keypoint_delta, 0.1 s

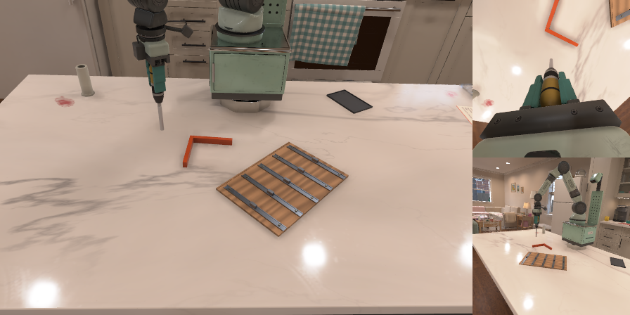R -190 432 838, 0 100 0, 51 0 -86, 31. Camera 649, 3 62 78, 100 -4 0

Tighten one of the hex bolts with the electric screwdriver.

R538509466514500473485500527
